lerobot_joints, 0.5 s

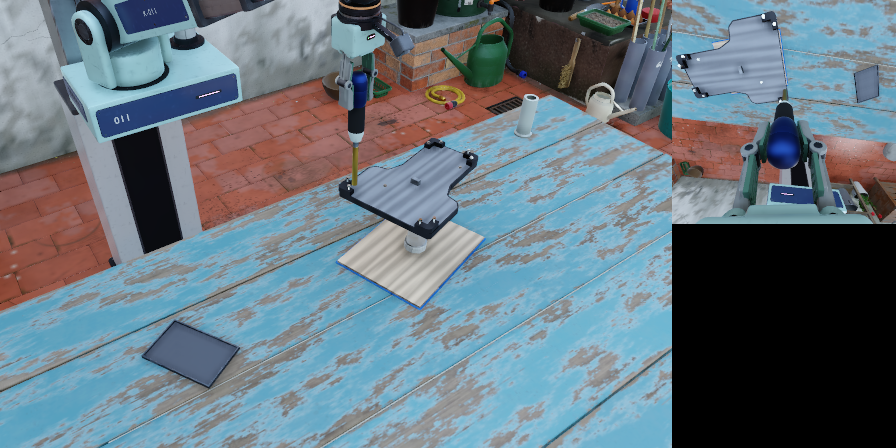R joints -21 111 100 100 1 -112 10, 621 217 403, -3 0 -100, 19 -98 -1, 34. Torso joints 665. Base. Camera 1347 -303 878, -64 42 -65, 55 83 0
{"j1.pos": -20.5, "j2.pos": 110.9, "j3.pos": 99.5, "j4.pos": 99.5, "j5.pos": 0.9, "j6.pos": -112.1, "j7.pos": 10.1, "grip.pos": 36, "t1.pos": 665.0, "forward.pos": 0.0, "left.pos": 0.0, "turn_left.pos": 0.0}

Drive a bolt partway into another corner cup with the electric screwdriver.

{"j1.pos": -20.4, "j2.pos": 111.2, "j3.pos": 97.8, "j4.pos": 97.8, "j5.pos": 0.6, "j6.pos": -112.3, "j7.pos": 10.0, "grip.pos": 0, "t1.pos": 665.1, "forward.pos": 0.0, "left.pos": 0.0, "turn_left.pos": 0.0}
